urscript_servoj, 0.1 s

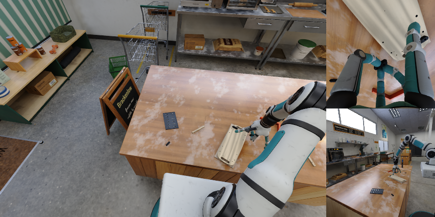R joints 33 51 93 -1 35 -2, 534 -315 58, 0 -1 -100, 86 -52 0, 10, tips 0 -13 133, 95 -31 143, 7 11 133, -7 11 133, -89 -29 145. Torso joints 720. Base. Camera 18 196 900, 61 9 -78, 15 -99 0
servoj([0.5832, 0.8958, 1.6262, -0.0126, 0.6153, -0.0317])
rq_move(239)
set_thumb([0.000, -0.013, 0.133])
set_index([0.095, -0.031, 0.143])
set_middle([0.007, 0.011, 0.133])
set_ring([-0.007, 0.011, 0.133])
set_little([-0.089, -0.029, 0.145])
set_torso([0.720])
set_base([0.000, 0.000, 0.0000])

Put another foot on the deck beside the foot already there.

servoj([0.5324, 0.9379, 1.5554, -0.0024, 0.6457, -0.0355])
rq_move(255)
set_thumb([0.000, -0.008, 0.130])
set_index([0.100, -0.033, 0.140])
set_middle([0.006, 0.006, 0.130])
set_ring([-0.005, 0.006, 0.130])
set_little([-0.090, -0.029, 0.145])
set_base([0.000, 0.000, 0.0001])
